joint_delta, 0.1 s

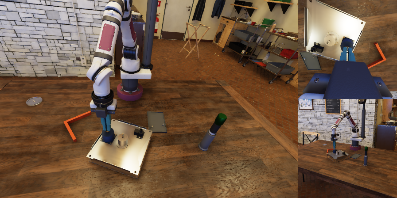R joints 17 31 103 -15 55 -21, 382 -121 880, 0 0 -100, -20 -98 0, 4. Camera 755 -66 1329, -75 20 -62, 17 98 11

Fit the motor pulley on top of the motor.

R515491496499510496503
